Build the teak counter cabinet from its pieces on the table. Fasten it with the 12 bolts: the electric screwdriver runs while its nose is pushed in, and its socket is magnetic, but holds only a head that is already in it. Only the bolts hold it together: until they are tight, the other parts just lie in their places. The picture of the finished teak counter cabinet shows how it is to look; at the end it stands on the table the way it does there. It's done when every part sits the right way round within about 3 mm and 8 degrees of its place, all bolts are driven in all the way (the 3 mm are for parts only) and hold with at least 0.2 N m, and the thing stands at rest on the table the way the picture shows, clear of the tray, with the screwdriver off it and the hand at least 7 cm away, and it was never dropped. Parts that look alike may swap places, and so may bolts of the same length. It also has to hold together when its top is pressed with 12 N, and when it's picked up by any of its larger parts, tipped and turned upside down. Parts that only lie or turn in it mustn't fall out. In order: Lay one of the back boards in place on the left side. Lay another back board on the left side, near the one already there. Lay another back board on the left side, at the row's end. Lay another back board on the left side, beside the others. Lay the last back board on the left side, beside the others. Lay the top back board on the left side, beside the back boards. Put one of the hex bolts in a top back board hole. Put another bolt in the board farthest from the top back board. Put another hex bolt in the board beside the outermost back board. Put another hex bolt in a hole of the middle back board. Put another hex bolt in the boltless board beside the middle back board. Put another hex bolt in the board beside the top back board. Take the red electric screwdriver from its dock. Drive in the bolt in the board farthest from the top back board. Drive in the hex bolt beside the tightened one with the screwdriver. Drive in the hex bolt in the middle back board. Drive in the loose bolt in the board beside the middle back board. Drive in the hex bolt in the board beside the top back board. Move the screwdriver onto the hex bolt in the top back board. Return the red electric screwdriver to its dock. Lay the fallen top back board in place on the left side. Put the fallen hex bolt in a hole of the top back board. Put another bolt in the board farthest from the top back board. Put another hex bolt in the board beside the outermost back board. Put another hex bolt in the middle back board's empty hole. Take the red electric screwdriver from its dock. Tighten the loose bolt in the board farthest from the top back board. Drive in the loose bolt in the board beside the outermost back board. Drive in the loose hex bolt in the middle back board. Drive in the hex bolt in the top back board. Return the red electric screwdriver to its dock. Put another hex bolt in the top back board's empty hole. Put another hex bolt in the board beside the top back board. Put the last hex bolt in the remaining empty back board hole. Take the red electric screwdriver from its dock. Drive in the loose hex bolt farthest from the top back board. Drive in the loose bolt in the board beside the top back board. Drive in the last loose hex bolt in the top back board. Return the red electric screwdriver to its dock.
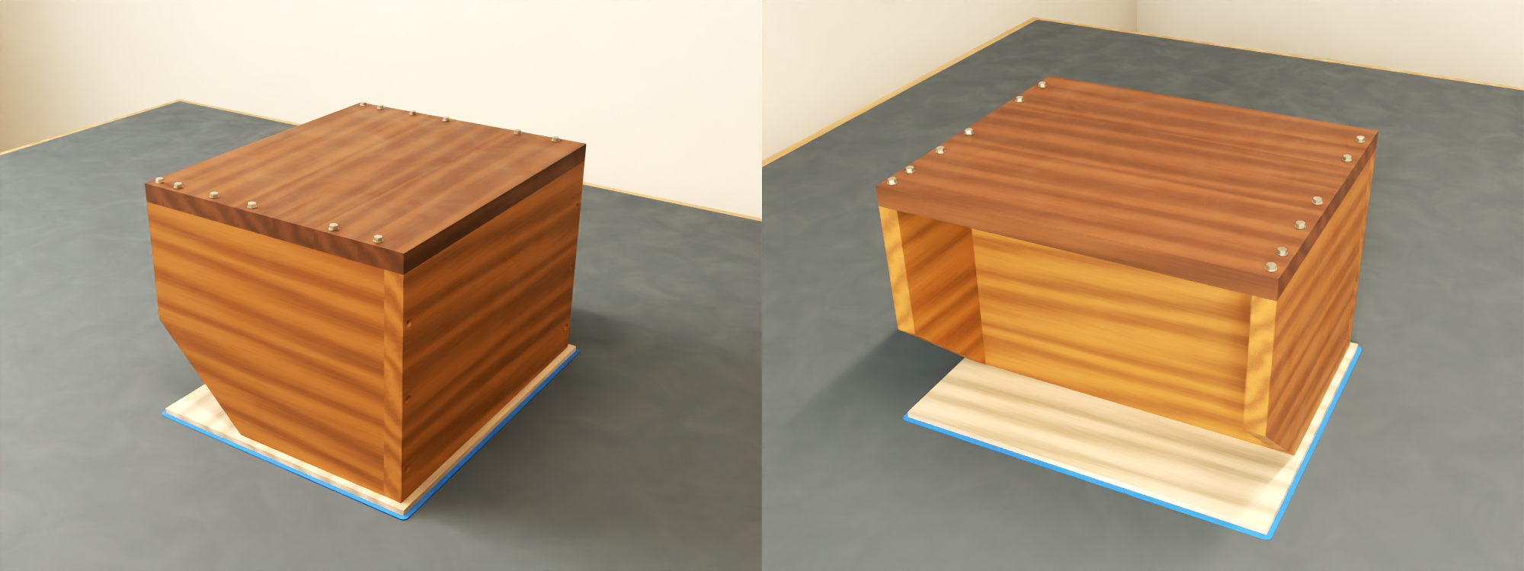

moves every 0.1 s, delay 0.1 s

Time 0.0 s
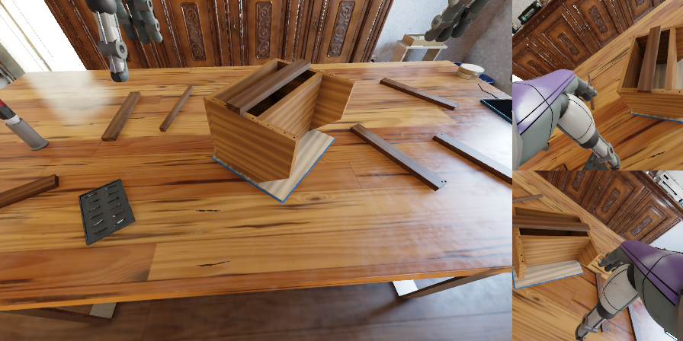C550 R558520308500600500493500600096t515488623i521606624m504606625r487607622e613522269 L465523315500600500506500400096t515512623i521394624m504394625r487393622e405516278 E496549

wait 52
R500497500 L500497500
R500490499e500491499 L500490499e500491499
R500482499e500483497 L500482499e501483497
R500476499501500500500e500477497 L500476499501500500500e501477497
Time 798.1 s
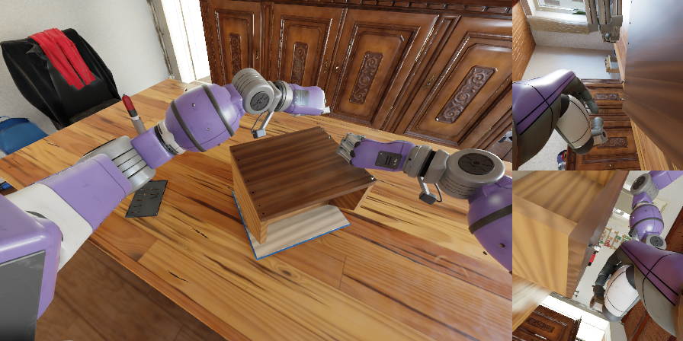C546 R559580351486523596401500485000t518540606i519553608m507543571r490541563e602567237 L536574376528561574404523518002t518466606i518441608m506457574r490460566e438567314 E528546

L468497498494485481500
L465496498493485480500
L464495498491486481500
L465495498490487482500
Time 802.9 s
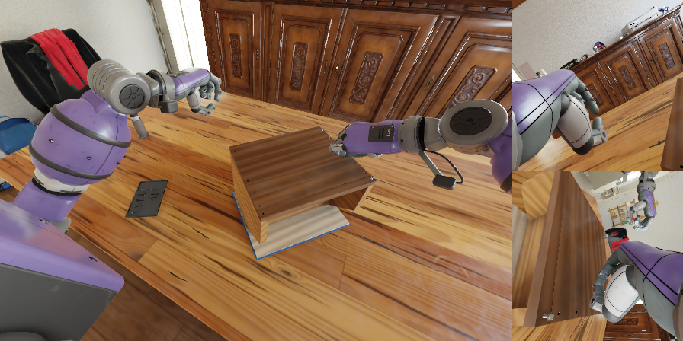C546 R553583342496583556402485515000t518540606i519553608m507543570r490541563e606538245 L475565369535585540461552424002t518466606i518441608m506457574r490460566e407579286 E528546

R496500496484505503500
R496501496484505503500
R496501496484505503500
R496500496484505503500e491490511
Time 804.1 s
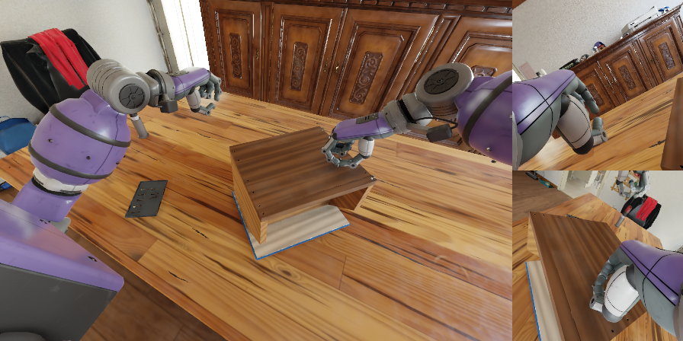C546 R548585334489599492410494544000t518540606i519553608m507543570r490541563e594531259 L475565369535585540461552424002t518466606i518441608m506457574r490460566e407579286 E528546

R499505499494502501500
R499506499496501500500
R499506499
R500505500
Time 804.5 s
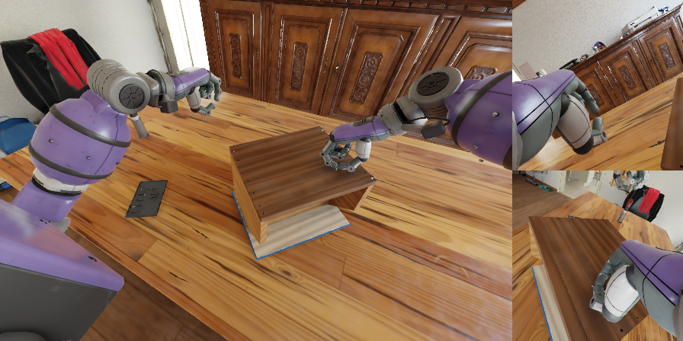C546 R548587333487598483411497546000t518540606i519553608m507543570r490541563e591531262 L475565369535585540461552424002t518466606i518441608m506457574r490460566e407579286 E528546

R501505500
R500504500
R500503500
hold
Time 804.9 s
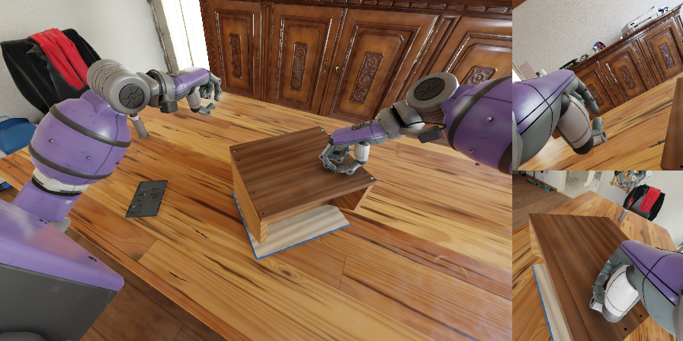C546 R548589333488598483411497546000t518540606i519553608m507543570r490541563e591533262 L475565369535585540461552424002t518466606i518441608m506457574r490460566e407579286 E528546

R500501500500500501500
hold
hold
hold
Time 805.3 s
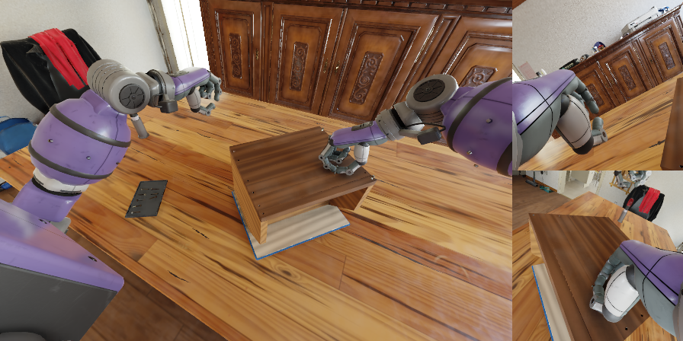C546 R548590333487598483411496546000t518540606i519553608m507543570r490541563e591533262 L475565369535585540461552424002t518466606i518441608m506457574r490460566e407579286 E528546

hold
hold
Ri500499499
Rt500501500i500499500
Rt500499500i500501500
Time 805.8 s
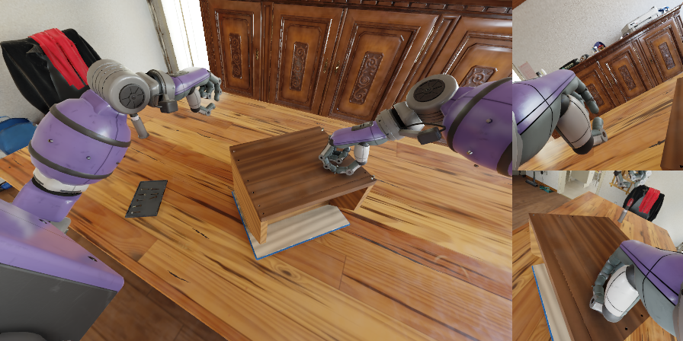C546 R548590333487598483411496546000t518540606i519553608m507543570r490541563e591533262 L475565369535585540461552424002t518466606i518441608m506457574r490460566e407579286 E528546

Rt500498500i500502500
Rt500497500i500503500
Rt500495500i499506500m500500501r500500501
Rt500497500m500500502r500499502
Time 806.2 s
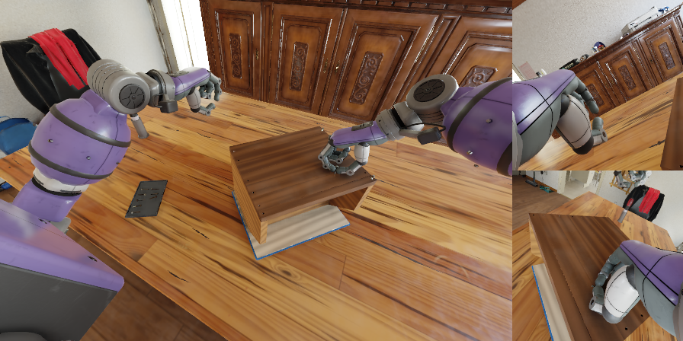C546 R548590333487598483411496546000t518538606i519555608m507543570r490541563e591533262 L475565369535585540461552424002t518466606i518441608m506457574r490460566e407579286 E528546

Rt500498500
Rr500500501
hold
Rm500500501
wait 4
R501499501
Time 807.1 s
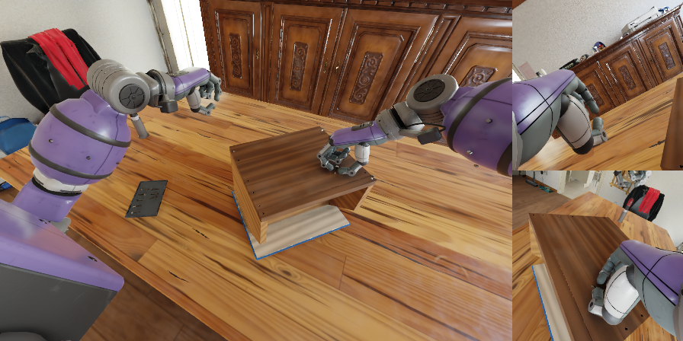C546 R548590333487598483411496546001t518535606i518559608m507543573r490541565e591533262 L475565369535585540461552424002t518466606i518441608m506457574r490460566e407579286 E528546

R501497503
R502495505
R503493507m500500501r500500501
R504491508
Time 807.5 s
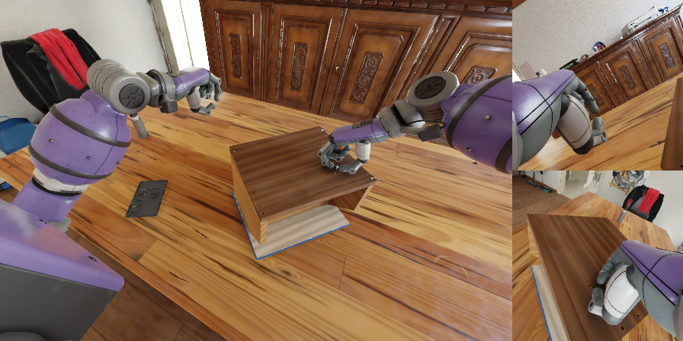C546 R548589335487598483411496546001t518535606i518559608m507543573r490541565e590533263 L475565369535585540461552424002t518466606i518441608m506457574r490460566e407579286 E528546

R505490509
R504492508
R502495505
R501498503
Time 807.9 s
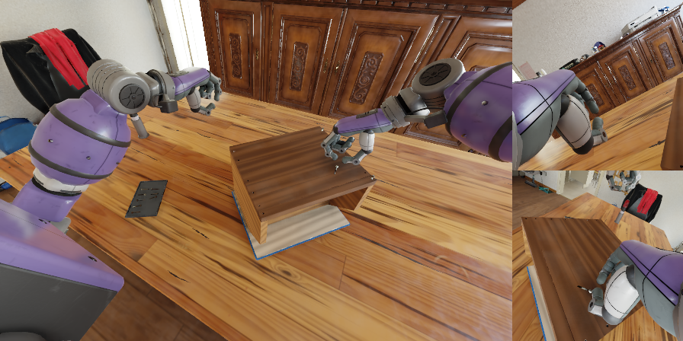C546 R550585338487598483411496546001t518535606i518560608m507543574r490541566e586532266 L475565369535585540461552424002t518466606i518441608m506457574r490460566e407579286 E528546

hold
R500500500
hold
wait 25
R500498500
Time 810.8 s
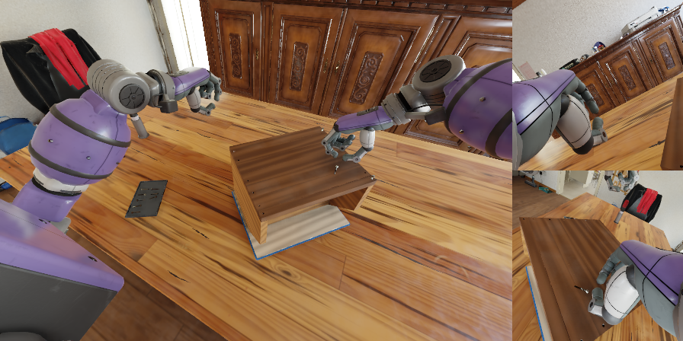C546 R550584339487598483411496546001t518535606i518560608m507543574r490541566e585532266 L475565369535585540461552424002t518466606i518441608m506457574r490460566e407579286 E528546

R500493500
R500488500
R500485500
R500485500e500489500
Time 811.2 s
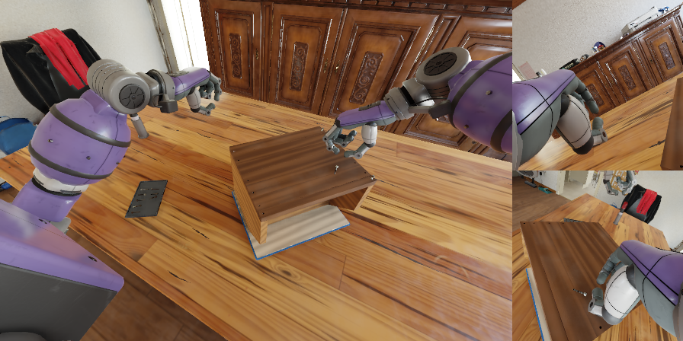C546 R550580339487598483412496546001t518535606i518560608m507543574r490541566e586531266 L475565369535585540461552424002t518466606i518441608m506457574r490460566e407579286 E528546

R500487500
R500492500
hold
hold
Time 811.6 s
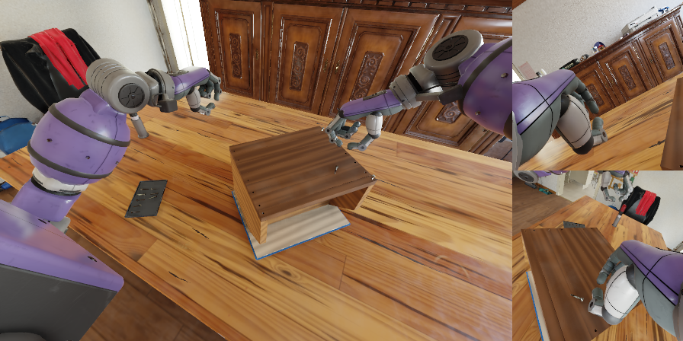C546 R550575339487598483411496546001t518535606i518560608m507543574r490541566e586527266 L475564369535585540461552424002t518466606i518441608m506457574r490460566e407578286 E528546

R500500500
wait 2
B502500498
B509501487
B520502470
B532502453
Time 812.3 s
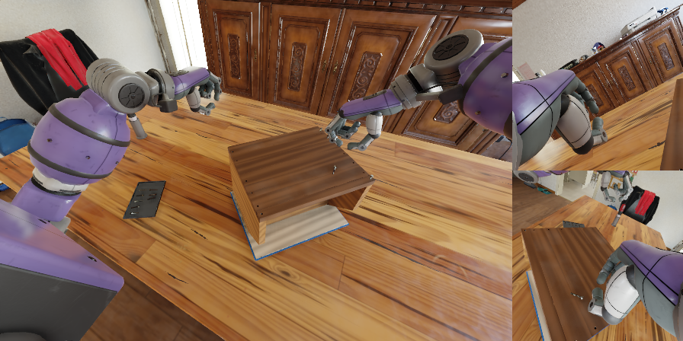C546 R550575339487598484411496546001t518535606i518560608m507543574r490541566e586527267 L475564369535584540461553425002t518466606i518441608m506457574r490460566e407579287 E528546

B539502443
B541502440
B538502444
B529502458
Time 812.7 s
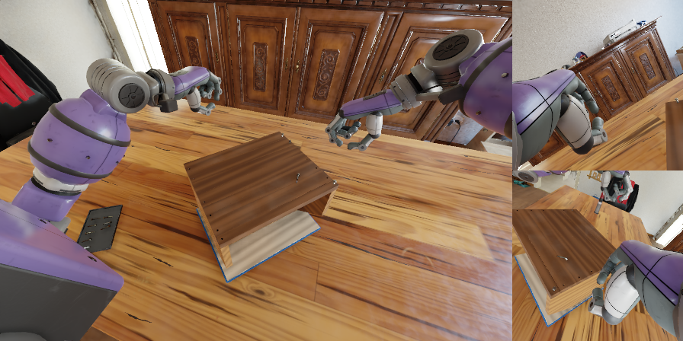C546 R551576339487598483412496546001t518535606i518560608m507543574r490541566e586527265 L475564369535585540461552424002t518466606i518441608m506457574r490460566e407578286 E528546

B518502474
hold
hold
hold
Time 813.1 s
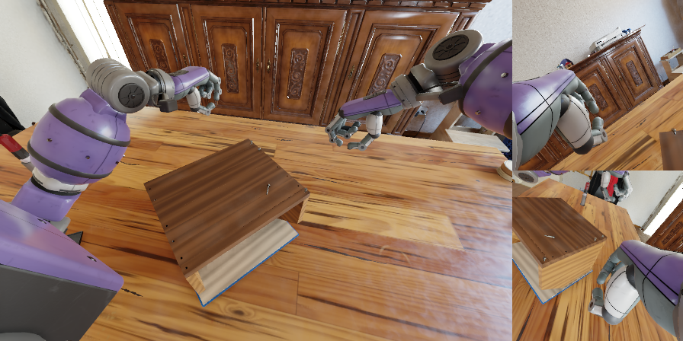C546 R550576339486598483411496546001t518535606i518560608m507543574r490541566e585527265 L475565369535585540461552424002t518466606i518441608m506457574r490460566e406578285 E527546

hold
hold
hold
hold
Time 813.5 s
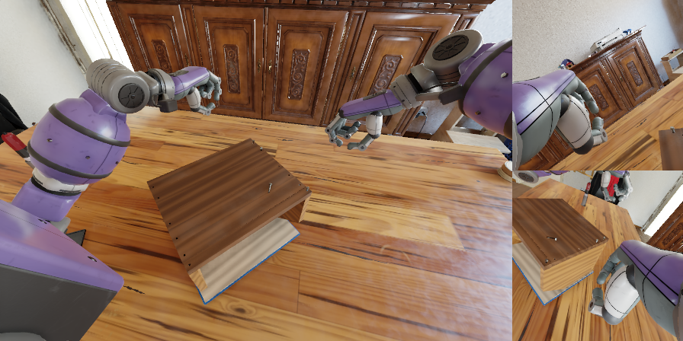C546 R550576339487598483411496546001t518535606i518560608m507543574r490541566e585527266 L475564369535585540461552424002t518466606i518441608m506457574r490460566e407578286 E528546

hold
hold
hold
hold
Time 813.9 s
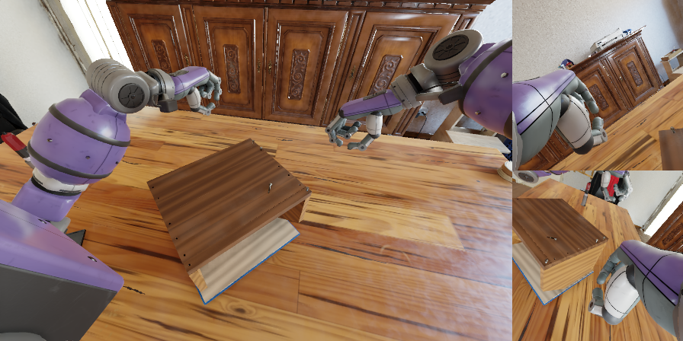C546 R550575339487598483411496546001t518535606i518560608m507543574r490541566e585527266 L475564369535585540461552424002t518466606i518441608m506457574r490460566e407578286 E528546

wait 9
R499500500
R494501498500499500500
R487503496500498500500
R477505493500496500500
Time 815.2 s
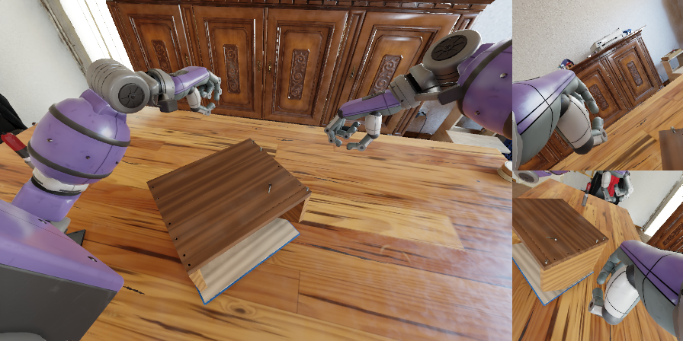C546 R549576338487598483411496546001t518535606i518560608m507543574r490541566e585527266 L475564369535585540461552424002t518466606i518441608m506457574r490460566e407578286 E528546

R467506490500493500500
R462507488500492500500
R459508487500493500500e494500504
R457509487500493501500
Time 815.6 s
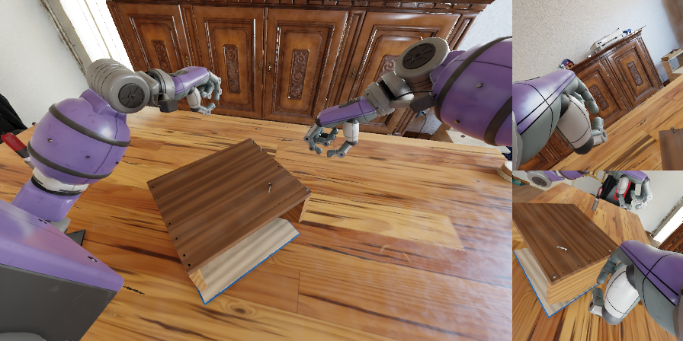C546 R536578334489598482407496538001t518535606i518560608m507543574r490541566e585528266 L475564369535585540461552424002t518466606i518441608m506457574r490460566e407578286 E528546

R457508487500492501500
R459509488500492500500e486501508
R465507490500494500500
R472506491500495500500
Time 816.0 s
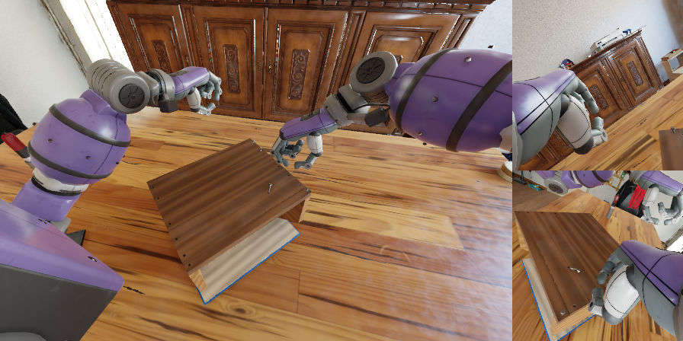C546 R518582329491598481404496527001t518535606i518560608m507543574r490541566e580528270 L475564369535585540461552424002t518466606i518441608m506457574r490460566e407578286 E528546

R483503495500496501500
R492502497
R498501499500500500500
hold
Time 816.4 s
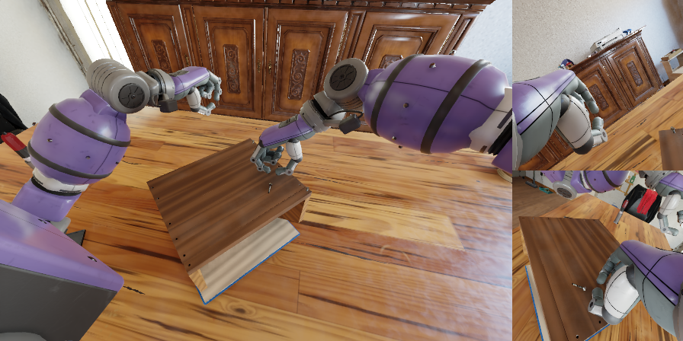C546 R510584326491598480402495521001t518535606i518560608m507543574r490541566e576529272 L475564369535585540461552424002t518466606i518441608m506457574r490460566e407578286 E528546

hold
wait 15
R499501499
R499502497
R499504493
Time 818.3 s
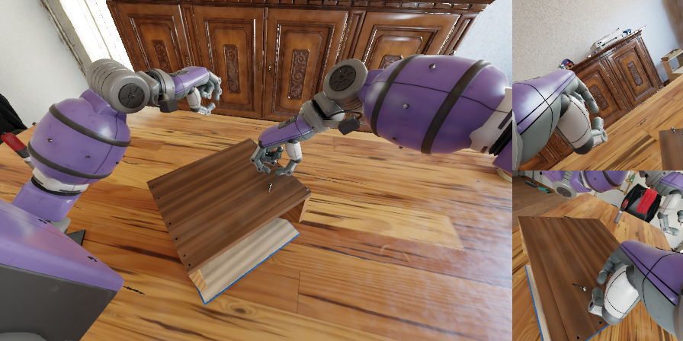C546 R509584326491598480402496522001t518535606i518560608m507543574r490541566e576529271 L475564369535585540461552424002t518466606i518441608m506457574r490460566e407578286 E528546

R498507490
R497508488
R498508490
R499508494e503500498
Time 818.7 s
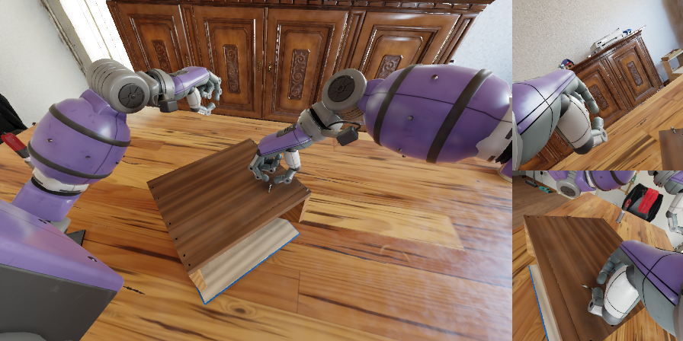C546 R509587322491598480402496522001t518535606i518560608m507543574r490541566e579530270 L475564369535585540461552424002t518466606i518441608m506457574r490460566e407578286 E528546

R499507497
R500505499
R500504500
hold
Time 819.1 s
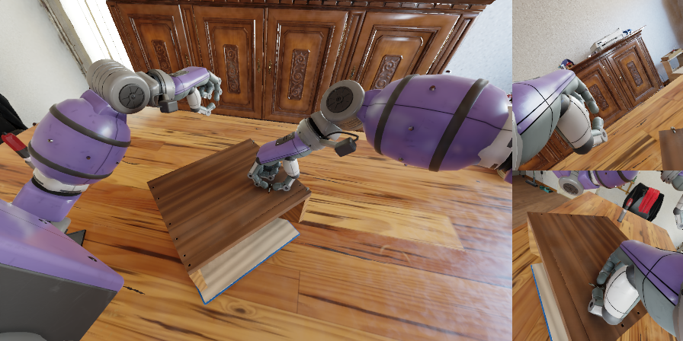C546 R508590320491598480402496522001t518535606i518560608m507543574r490541566e580531270 L475565369535585540461552424002t518466606i518441608m506457574r490460566e407579286 E528546

Rt500499501
hold
hold
hold
Rt499499501
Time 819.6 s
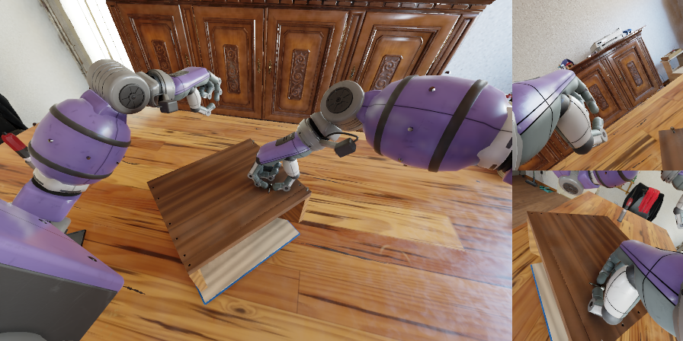C546 R508590320491598480402496522001t518535606i518559608m507543574r490541566e580531270 L475565369535585540461552424002t518466606i518441608m506457574r490460566e407579286 E528546

Rt499502501i500496500
Rt500503501i501495500
Rt500503501i501495500
R499502500t500502501i501495500
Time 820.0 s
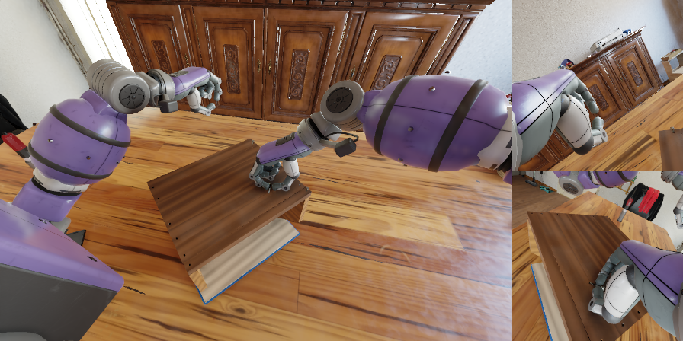C546 R508590320491598481402496522000t518537606i519556608m507543574r490541566e580531270 L475564369535585540461552424002t518466606i518441608m506457574r490460566e407579286 E528546

Rt499502501i500496500
hold
Rt500499500i500499499
Rt500499499i500498498m499500499r500500499
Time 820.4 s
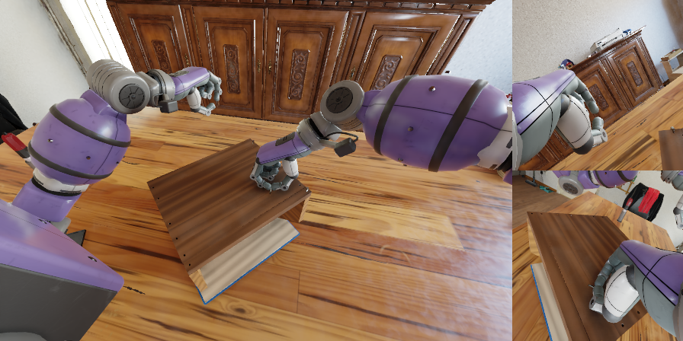C546 R508590320491598481402496522000t518539606i519552609m507543574r490541566e580531270 L475564369535585540461552424002t518466606i518441608m506457574r490460566e407579286 E528546

Rm500500498r500500498
Rt500501500m500500497r500500497
Ri500499500
hold
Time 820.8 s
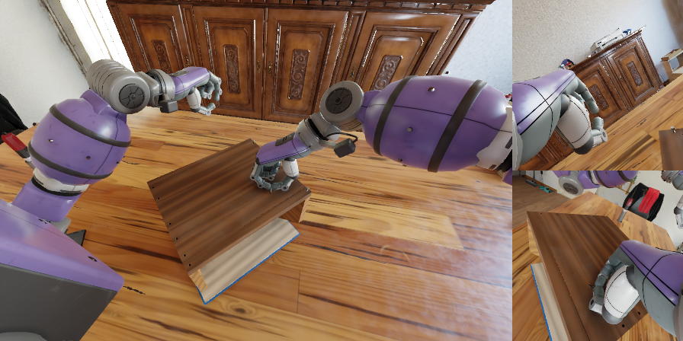C546 R508590320491598481402496522000t518538605i519551607m507543571r490541564e580531270 L475564369535585540461552424002t518466606i518441608m506457574r490460566e407579286 E528546

Rr500500499
R500500500i500499500
R500498500
R500493500
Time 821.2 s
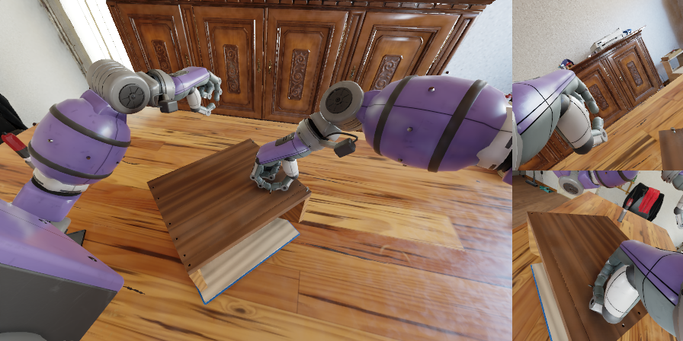C546 R508590320491598480402496522000t518539606i519551608m507543571r490541562e580531270 L475564369535585540461552424002t518466606i518441608m506457574r490460566e407579286 E528546

R500488500
R500483500i500498499
R500481500
R500484500
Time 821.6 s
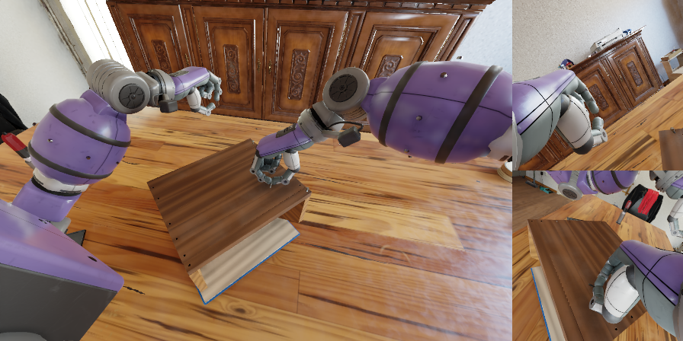C546 R508584320491598481402496522000t518539606i519551608m507543571r490541562e580528269 L475564369535585540461552424002t518466606i518441608m506457574r490460566e407579286 E528546

R500487500e500490499
R500493500i500499499
R500497500
hold
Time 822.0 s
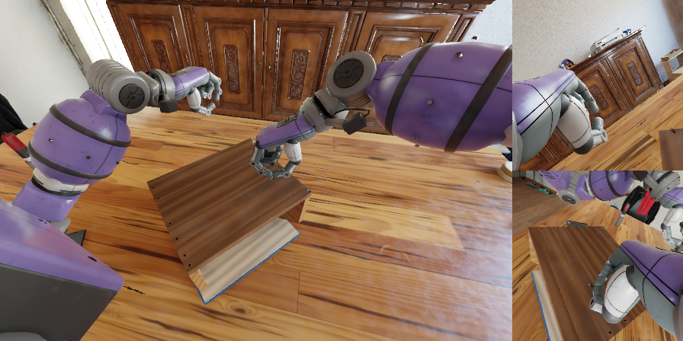C546 R508579320491598480402496522000t518539606i519551608m507543571r490541562e580525269 L475564369535585540461552424002t518466606i518441608m506457574r490460566e407579286 E528546

hold
hold
hold
hold
